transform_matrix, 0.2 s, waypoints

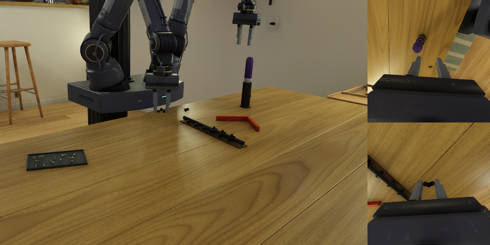R 401 -167 71, 0 0 -100, -67 -75 0, 29. L 372 340 282, -1 -1 -100, -98 -18 1, 38. Base. Camera 1264 -976 397, -65 70 -30, 72 69 5
right matrix: 0.746 -0.666 0.002 0.401 -0.666 -0.746 0.002 -0.167 0.000 -0.003 -1.000 0.071; gripper: 0.029
left matrix: 0.182 -0.983 -0.007 0.372 -0.983 -0.182 -0.010 0.340 0.008 0.009 -1.000 0.282; gripper: 0.038
base: 0.000 0.000 0.000

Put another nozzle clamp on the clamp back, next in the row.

right matrix: 0.836 -0.549 -0.001 0.430 -0.549 -0.836 0.011 -0.140 -0.006 -0.008 -1.000 0.074; gripper: 0.025
left matrix: 0.182 -0.983 -0.007 0.373 -0.983 -0.182 -0.009 0.340 0.008 0.009 -1.000 0.281
